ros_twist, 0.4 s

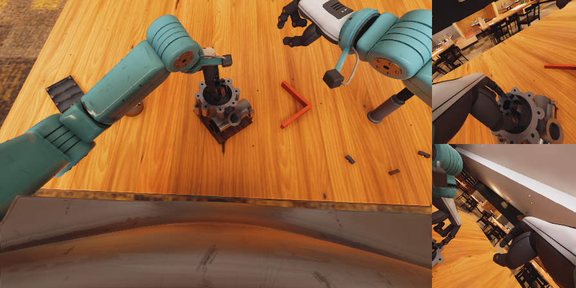R 529 -129 282, 47 33 -82, 67 47 57, 9, tips 15 30 124, 15 63 125, 6 44 74. L 496 20 142, -12 -27 -96, -99 2 12, 31, tips 16 -16 124, 16 -79 126, 6 -45 63. Base. Head 3 66. Camera 123 3 592, 40 2 -92, 4 -100 0

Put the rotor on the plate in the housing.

right_twist: {linear: {x: 0.000, y: 0.000, z: 0.000}, angular: {x: 0.00, y: 0.00, z: 0.00}}
right_gripper: {position: 0.009}
right_thumb: {thumb_x: 0.000, thumb_y: 0.000, thumb_z: 0.000}
right_index: {index_x: 0.000, index_y: 0.000, index_z: 0.000}
right_middle: {middle_x: 0.000, middle_y: 0.000, middle_z: 0.000}
left_twist: {linear: {x: 0.000, y: -0.003, z: -0.003}, angular: {x: 0.24, y: 0.03, z: 0.06}}
left_gripper: {position: 0.016}
left_thumb: {thumb_x: 0.000, thumb_y: 0.000, thumb_z: 0.000}
left_index: {index_x: 0.000, index_y: 0.000, index_z: 0.000}
left_middle: {middle_x: 0.000, middle_y: 0.000, middle_z: 0.000}
cmd_vel: {linear: {x: 0.000, y: 0.000}, angular: {z: 0.000}}
head: {pan: 0.00, tilt: 0.00}
